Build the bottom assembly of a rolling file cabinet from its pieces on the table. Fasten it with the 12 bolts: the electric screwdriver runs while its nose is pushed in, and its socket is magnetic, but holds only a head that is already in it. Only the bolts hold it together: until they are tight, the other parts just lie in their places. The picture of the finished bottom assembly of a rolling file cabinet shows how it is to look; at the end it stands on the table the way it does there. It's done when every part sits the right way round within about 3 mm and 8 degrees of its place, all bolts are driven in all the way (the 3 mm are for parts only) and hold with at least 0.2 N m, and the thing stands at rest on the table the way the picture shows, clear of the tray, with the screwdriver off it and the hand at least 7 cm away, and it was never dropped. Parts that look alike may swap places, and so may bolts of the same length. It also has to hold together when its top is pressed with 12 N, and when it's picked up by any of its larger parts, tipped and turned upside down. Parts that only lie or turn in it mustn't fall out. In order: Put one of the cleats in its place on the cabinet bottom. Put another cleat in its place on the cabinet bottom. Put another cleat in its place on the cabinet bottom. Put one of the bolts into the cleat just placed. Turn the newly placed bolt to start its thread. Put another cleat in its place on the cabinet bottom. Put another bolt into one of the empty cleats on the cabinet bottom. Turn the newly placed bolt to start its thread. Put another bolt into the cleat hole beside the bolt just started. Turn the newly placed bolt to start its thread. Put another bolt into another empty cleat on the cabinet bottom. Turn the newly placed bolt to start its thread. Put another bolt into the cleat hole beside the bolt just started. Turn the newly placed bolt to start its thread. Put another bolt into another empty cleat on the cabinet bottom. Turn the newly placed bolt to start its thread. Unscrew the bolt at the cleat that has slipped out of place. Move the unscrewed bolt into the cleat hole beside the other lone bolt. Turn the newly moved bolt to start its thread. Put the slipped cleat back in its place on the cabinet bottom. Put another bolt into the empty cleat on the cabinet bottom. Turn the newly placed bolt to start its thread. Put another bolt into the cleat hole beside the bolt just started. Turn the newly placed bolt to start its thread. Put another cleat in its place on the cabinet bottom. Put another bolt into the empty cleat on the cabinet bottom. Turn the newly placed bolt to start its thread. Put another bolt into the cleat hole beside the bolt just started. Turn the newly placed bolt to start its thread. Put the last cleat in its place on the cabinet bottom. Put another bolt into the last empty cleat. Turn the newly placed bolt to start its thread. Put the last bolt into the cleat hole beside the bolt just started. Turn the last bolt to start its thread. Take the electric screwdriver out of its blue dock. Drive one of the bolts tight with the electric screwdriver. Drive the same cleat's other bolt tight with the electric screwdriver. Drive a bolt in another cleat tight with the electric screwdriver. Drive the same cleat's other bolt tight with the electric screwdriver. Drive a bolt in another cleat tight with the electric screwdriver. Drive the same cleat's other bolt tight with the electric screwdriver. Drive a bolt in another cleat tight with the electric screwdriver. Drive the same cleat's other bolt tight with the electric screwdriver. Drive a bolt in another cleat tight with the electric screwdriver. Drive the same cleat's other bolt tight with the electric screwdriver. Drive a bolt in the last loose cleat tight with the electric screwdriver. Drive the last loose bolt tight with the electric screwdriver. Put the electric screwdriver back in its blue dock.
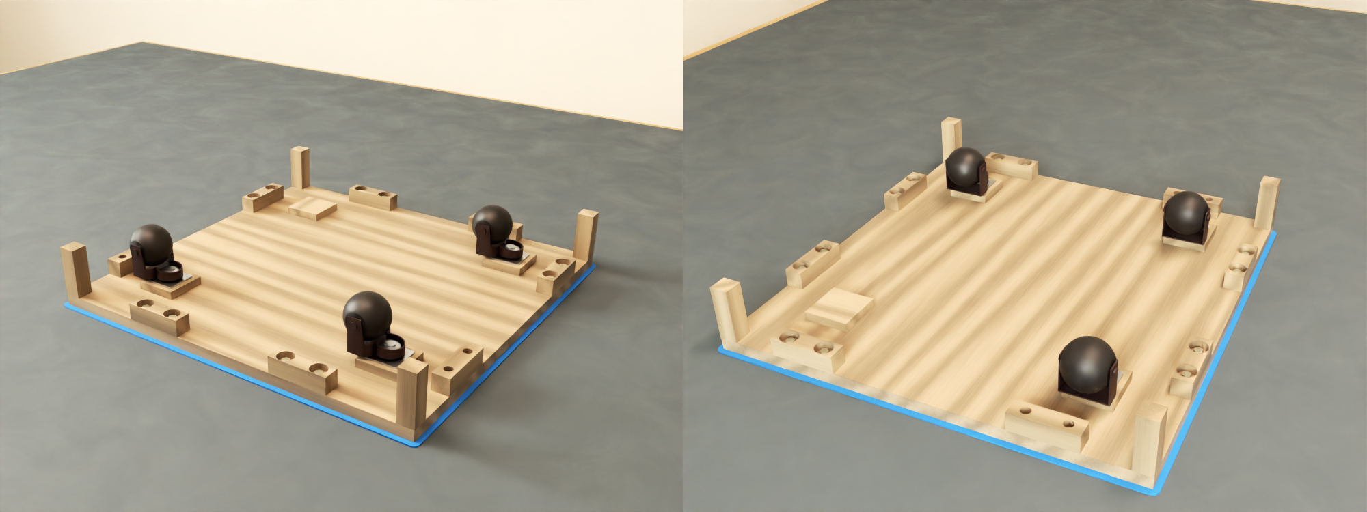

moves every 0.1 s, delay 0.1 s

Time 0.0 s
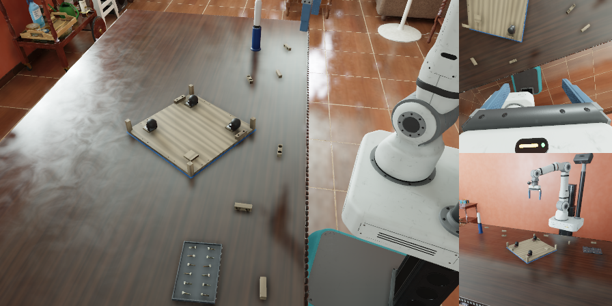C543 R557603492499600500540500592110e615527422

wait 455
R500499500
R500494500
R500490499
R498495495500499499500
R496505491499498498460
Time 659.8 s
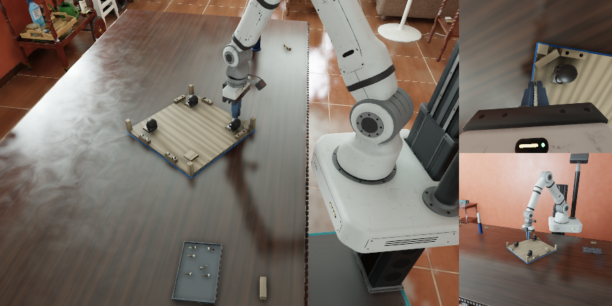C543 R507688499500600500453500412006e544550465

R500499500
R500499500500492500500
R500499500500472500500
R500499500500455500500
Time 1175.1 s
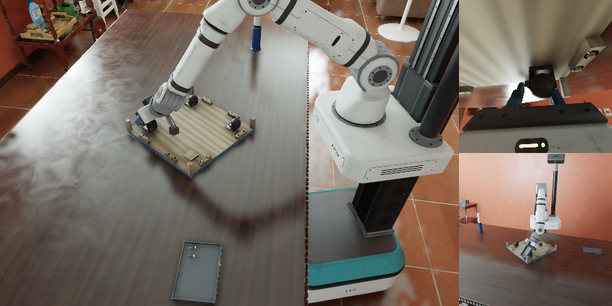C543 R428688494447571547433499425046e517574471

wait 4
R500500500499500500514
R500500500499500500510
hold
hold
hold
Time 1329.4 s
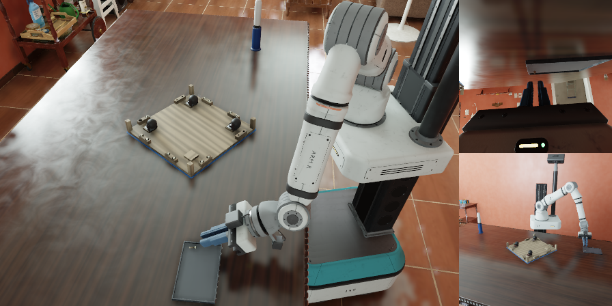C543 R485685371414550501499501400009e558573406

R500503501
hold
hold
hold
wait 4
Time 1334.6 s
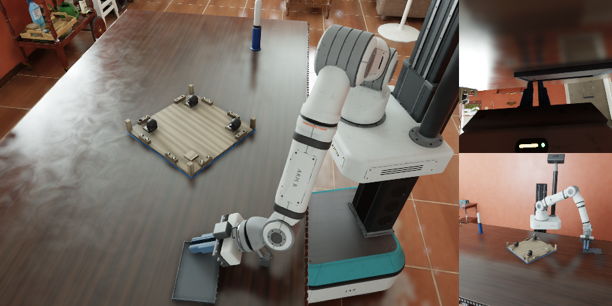C543 R479689371415550516482500402009e555580402

R501502499
R501502500
hold
hold
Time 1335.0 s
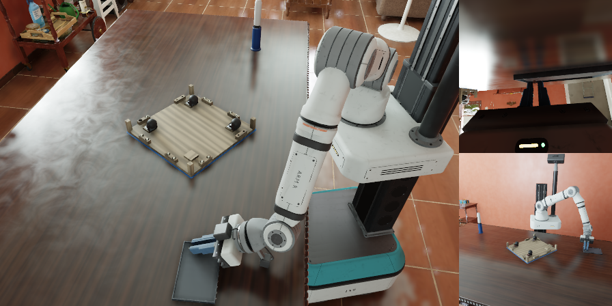C543 R479690371415550516482500402009e555581402

R500501500
hold
R500501500
R500501500
R500502501
R500500500
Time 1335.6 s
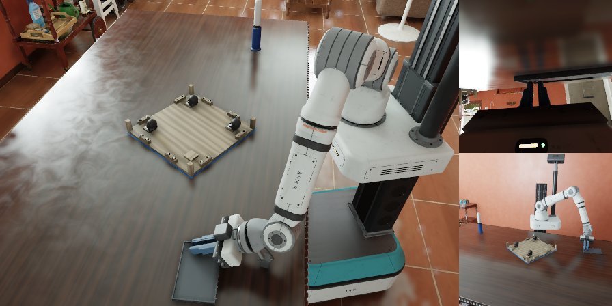C543 R479690371415550516482500402009e555581402

hold
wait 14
R500500500500500500497
hold
hold
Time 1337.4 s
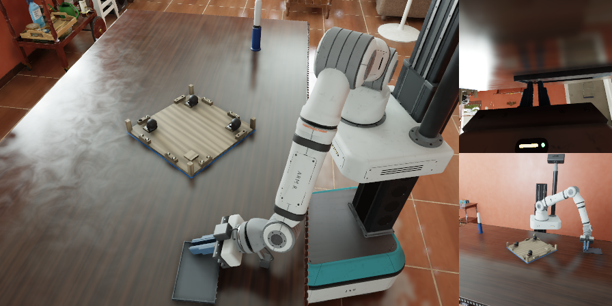C543 R479690371415550516482500402007e555581402

R500500500500500500497
hold
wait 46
R500499500
R500493501
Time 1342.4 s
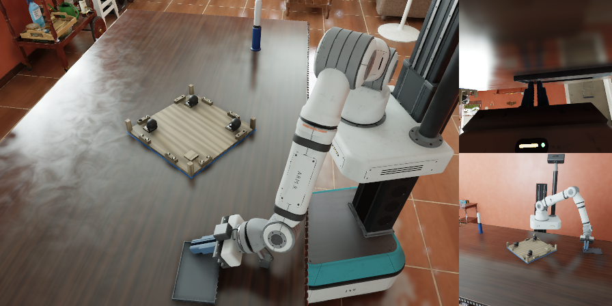C543 R479690371415550516482500402006e555581402

R499488502499501500500
R496487507498504499500
R492490512496507497500
R488495518494510497500
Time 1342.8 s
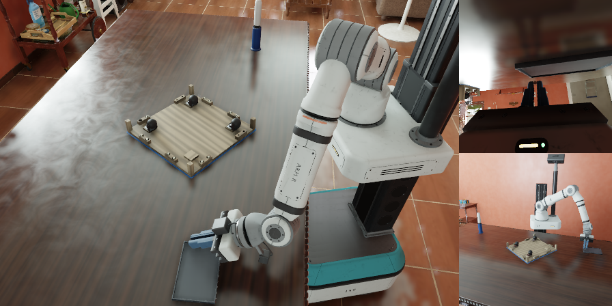C543 R477685374417552519477498403006e555577405

R486499523492512497500
R485500525491514497500
R484500527490516498500
R485501526489516499500
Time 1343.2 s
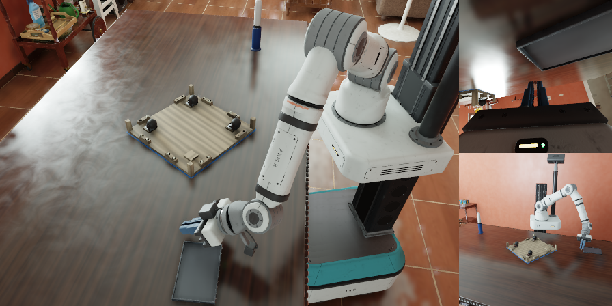C543 R471685384424558528457486411006e549575410

R486501525489516499500
R486501525489516499500
R486501525490516500500
R487501524490516501500
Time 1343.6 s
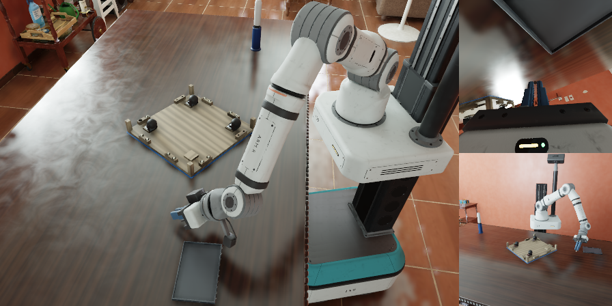C543 R465686395432564535438474426006e544574415

R489500524490516501500
R489500526489516500500
R489500526489516500500
R489500524490516501500
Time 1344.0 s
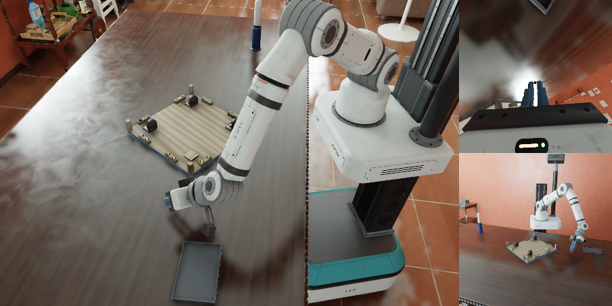C543 R460686406440570540423463448006e539573421

R490499522490516502500
R490499523490516502500
R490499524490516501500
R490499523490516501500
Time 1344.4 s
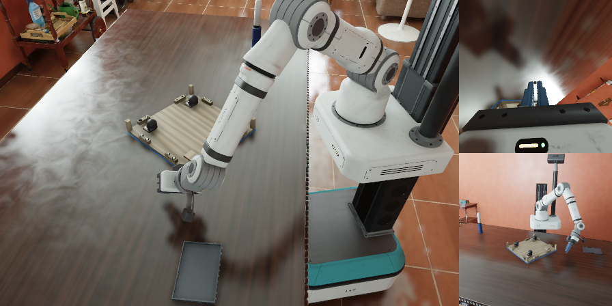C543 R456686416448574542414455474006e535572427

R490499523490516502500
R491499522490516502500
R492499522490516502500
R492498522491516503500
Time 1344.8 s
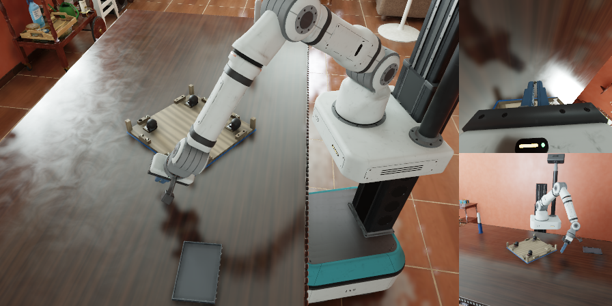C543 R452686425456580542413451502006e532571434

R492497521491516503500
R491497520490516503500
R491497521490516503500
R492497522491516503500
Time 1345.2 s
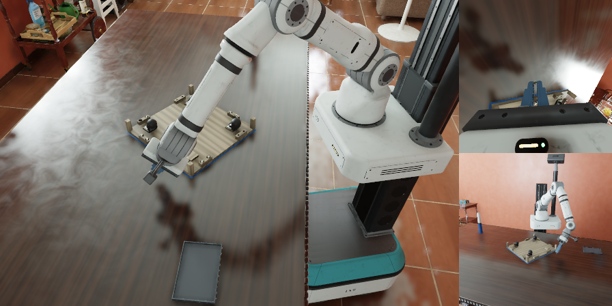C543 R448685434463584540419449530006e529570440

R492497521491516503500
R492497521491516503500
R491498521491516503500
R491497521491516504500
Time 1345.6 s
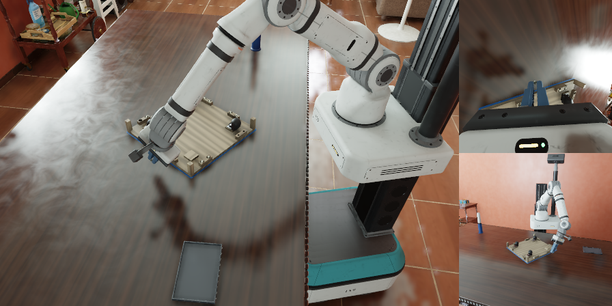C543 R445684443468587537432452555006e526569447

R492496521491516504500
R492495521491516504500
R492495521491516504500
R492495521491517504500
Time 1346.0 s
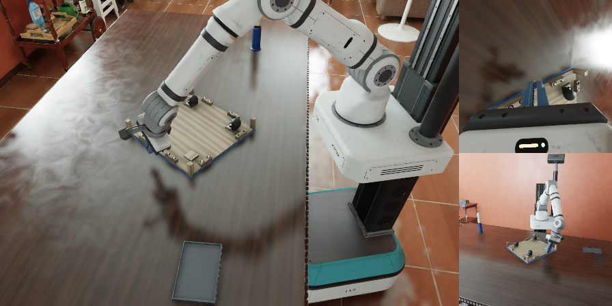C543 R441682452471590532450457575006e525568453

R493495522491517504500
R492495522491516504500
R491494522491516504500
R491494523491516504500
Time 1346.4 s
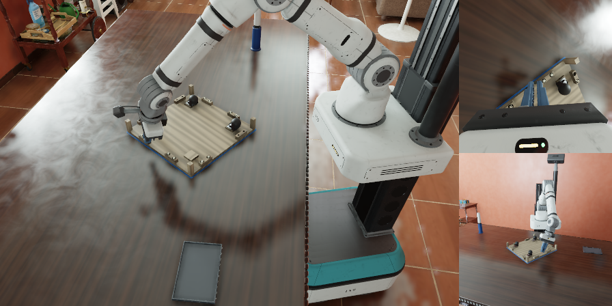C543 R438680462473593527473466590006e524567461

R492494523491516505500
R492494523492516505500
R493493523492516504500
R493492523492516504500
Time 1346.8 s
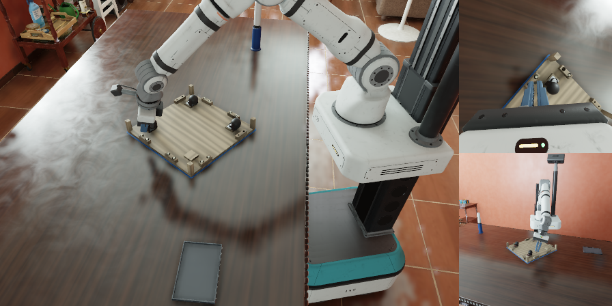C543 R434678471473594521498477597006e523566468

R493492523491517505500
R492491524491517506500
R492492525492516505500
R493494524493515505500
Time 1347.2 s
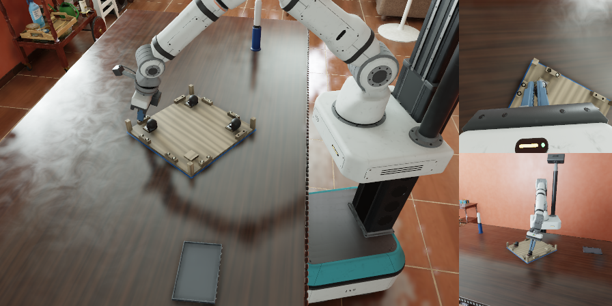C543 R431674482470594516523491597006e524565475

R494498522493514505500
R495503519494513505500
R496510516496510505500
R497516510498506503500
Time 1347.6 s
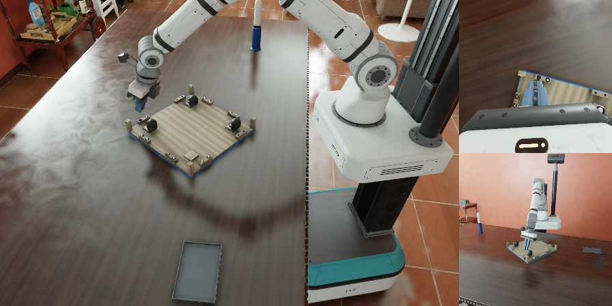C543 R429675489467593514540501592006e523565479

R498518505499503502500
R499516502
R500511501
R500505500
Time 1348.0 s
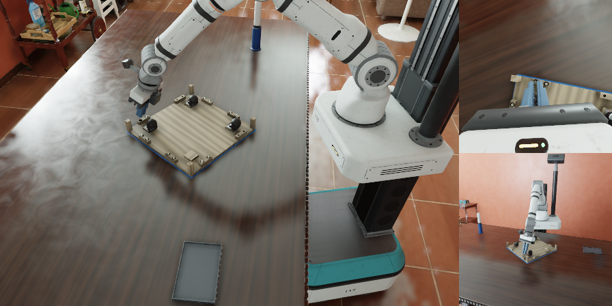C543 R428682491465593514544503590006e521568480

hold
hold
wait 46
R501502500499500500500
R501505500498500501500
